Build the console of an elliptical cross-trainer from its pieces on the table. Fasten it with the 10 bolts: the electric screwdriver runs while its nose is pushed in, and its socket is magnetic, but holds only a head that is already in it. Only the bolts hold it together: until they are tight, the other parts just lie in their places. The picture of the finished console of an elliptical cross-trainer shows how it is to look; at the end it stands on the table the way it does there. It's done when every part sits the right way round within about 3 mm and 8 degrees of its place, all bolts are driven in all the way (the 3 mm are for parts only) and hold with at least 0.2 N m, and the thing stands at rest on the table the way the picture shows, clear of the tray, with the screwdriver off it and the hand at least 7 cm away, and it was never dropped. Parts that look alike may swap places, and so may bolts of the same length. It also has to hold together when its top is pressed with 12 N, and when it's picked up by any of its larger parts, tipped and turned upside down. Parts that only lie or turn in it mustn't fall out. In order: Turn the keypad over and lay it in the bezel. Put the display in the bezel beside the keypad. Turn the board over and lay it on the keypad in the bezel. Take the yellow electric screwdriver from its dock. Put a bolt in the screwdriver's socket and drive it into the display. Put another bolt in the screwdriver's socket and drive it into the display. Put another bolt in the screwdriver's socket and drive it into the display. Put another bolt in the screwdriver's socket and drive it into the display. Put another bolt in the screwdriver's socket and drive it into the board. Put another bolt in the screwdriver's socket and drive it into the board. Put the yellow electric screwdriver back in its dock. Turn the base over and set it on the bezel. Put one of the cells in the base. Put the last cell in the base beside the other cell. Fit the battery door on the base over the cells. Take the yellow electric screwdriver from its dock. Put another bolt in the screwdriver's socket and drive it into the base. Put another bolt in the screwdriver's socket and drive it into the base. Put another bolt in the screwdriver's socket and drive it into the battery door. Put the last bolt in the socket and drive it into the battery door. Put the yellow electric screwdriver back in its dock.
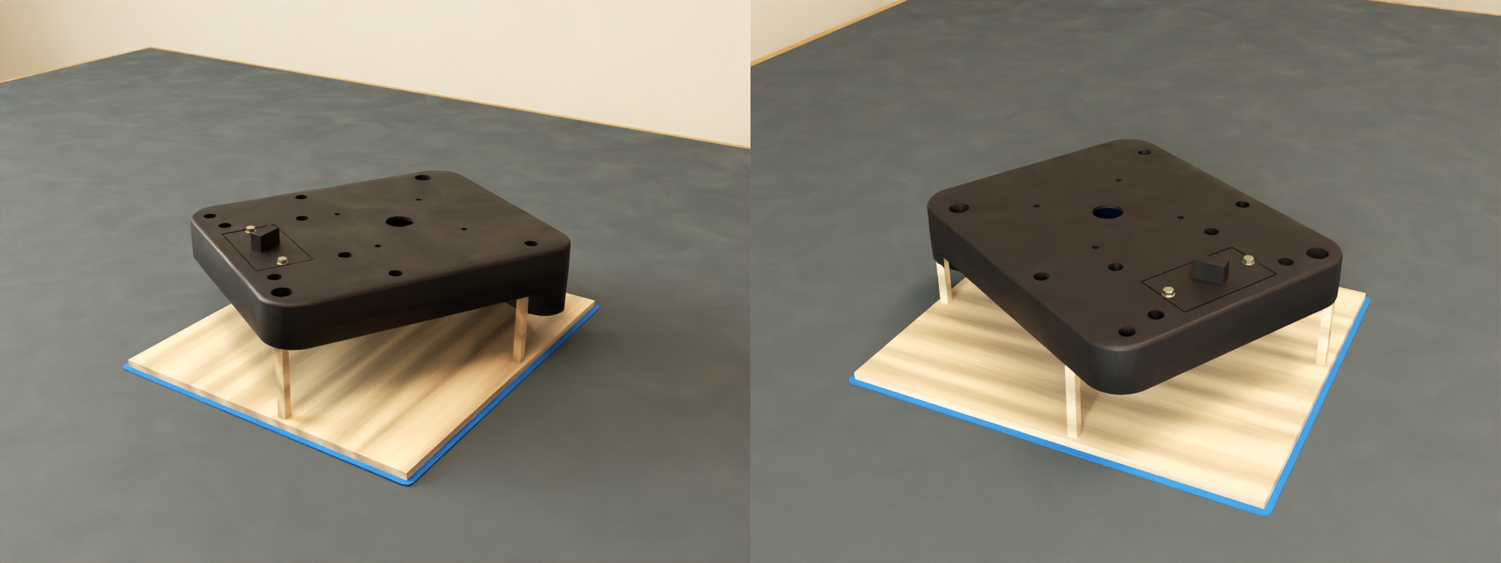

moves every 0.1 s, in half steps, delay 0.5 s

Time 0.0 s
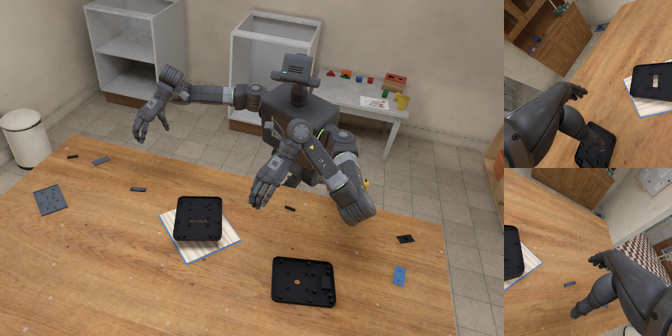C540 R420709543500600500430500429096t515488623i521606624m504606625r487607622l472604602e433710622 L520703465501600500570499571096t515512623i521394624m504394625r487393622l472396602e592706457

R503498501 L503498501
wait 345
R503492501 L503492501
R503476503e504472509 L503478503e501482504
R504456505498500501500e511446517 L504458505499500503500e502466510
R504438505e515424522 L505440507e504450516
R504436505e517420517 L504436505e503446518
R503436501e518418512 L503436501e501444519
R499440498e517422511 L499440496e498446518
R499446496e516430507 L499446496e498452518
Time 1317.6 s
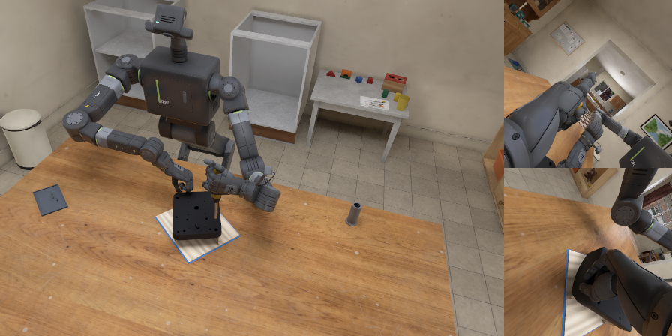C540 R447763521504597475599500514001t517535624i516558625m507544574r490540566l479539559e348710550 L474693485437487577574521564000t568406579i521466568m506470560r489475555l471457571e514739533

R497498490t494499499i498504500
R496498499t494497499i498507500
R494494508496502499500t494496499
R492474515t494496500i498507501
R493454519t495496500
R495444518i500499500
R497446518t501500500
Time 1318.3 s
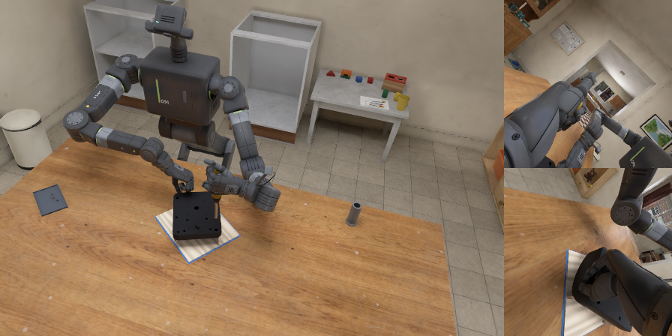C540 R447763521504597475599500514001t517535624i516557625m507544574r490540566l479539559e348710550 L474693485437487577574521564000t568406579i521466568m506470560r489475555l471457571e514739533

R498456513t503501501i500498500
R496466509t504502501
R497480505
hold
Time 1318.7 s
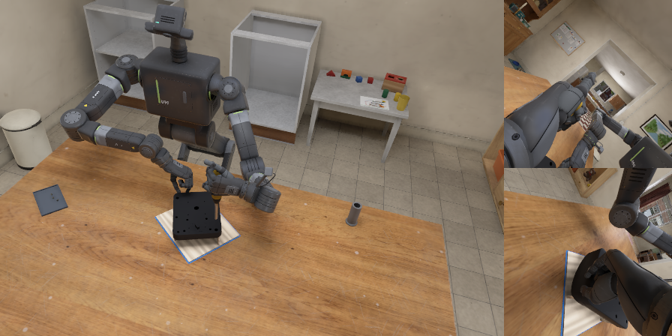C540 R446757523504596473599500513008t511531624i515564626m507544574r490540566l479539559e346707550 L474693484437487577574521564000t568406579i521466568m506470560r489475555l471457571e514739533

hold
hold
hold
hold
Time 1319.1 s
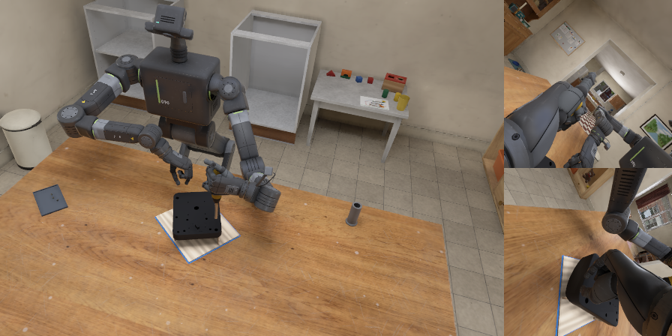C540 R446750524504596473599500513006t514532625i515562626m507544574r490540566l479539559e345704549 L474693485437487577574521564000t568406579i521466568m506470560r489475555l471457571e514739533

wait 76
Rt500503500i500496500
R496510501t500506500i501493500
R496522499t500506500i501493500
R493536498t500506499i501493499
R493542496t500506499i501494499
R494542495t501508497i502491497m500500499r500500499
R496536495t502520492i504479491m500500497r500500497l500500498
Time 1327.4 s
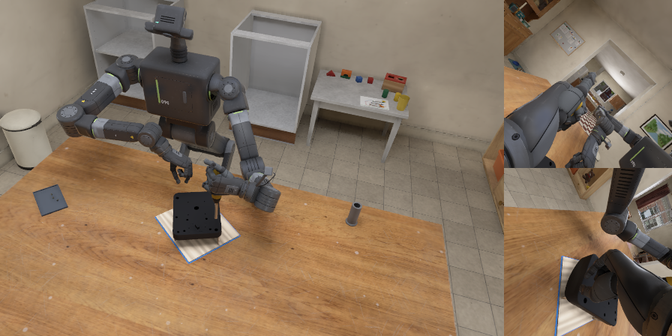C540 R446749525504596473599500513003t515534625i515560626m507544574r490540566l479539559e345704549 L474693485437487577574521564000t568406579i521466568m506470560r489475555l471457571e514739533

R500524494t504532483i506468481l500500497
R500518494t505536480i507464477m500500497r500500497
R499508498i508465477m500500497r500500497l501500498
R498502501m500500497r500500497l501501498
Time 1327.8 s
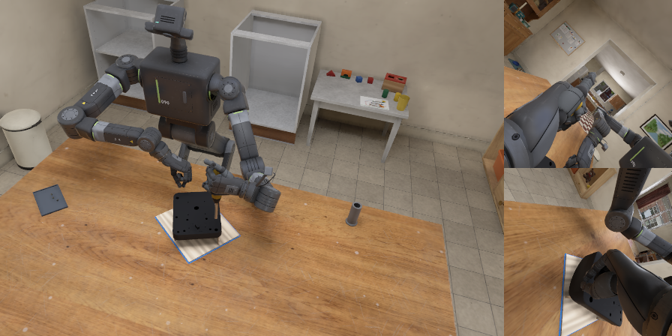C540 R444757524504596473599500513000t515540624i517553626m507544574r490540566l479539559e345708551 L474693485437487577574521564000t568406579i521466568m506470560r489475555l471457571e514739533

Rt509533481m500500497r500500497l501501498
Ri507466478m500500497r500500497l500500498
Rm500500497r500501497l500500498
Rm500500497l500500498
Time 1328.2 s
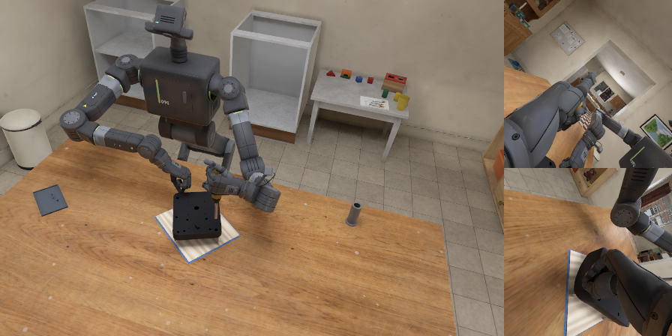C540 R445762522504596473599500513000t511544623i517550625m507544571r490540563l479539556e346711551 L474693485437487577574521564000t568406579i521466568m506470560r489475555l471457571e514739533

Rm500500497r500501498l500501498
R500496500m500501498r500501498
R499496498m500501498l500501499
R499496496r499501499l500501499
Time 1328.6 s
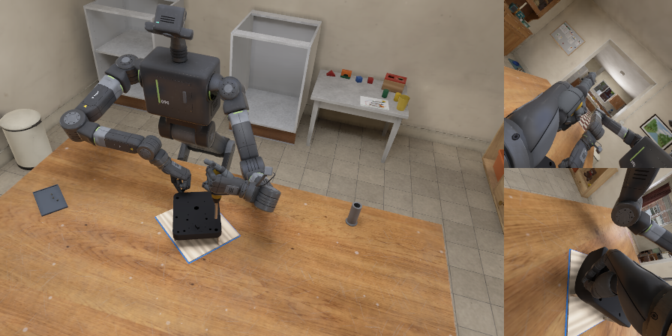C540 R444762522504596473599500513000t510545622i517549625m507544567r490540559l479540554e345711551 L474693485437487577574521564000t568406579i521466568m506470560r489475555l471457571e514739533

R498496494r499502499
R499498502
hold
hold
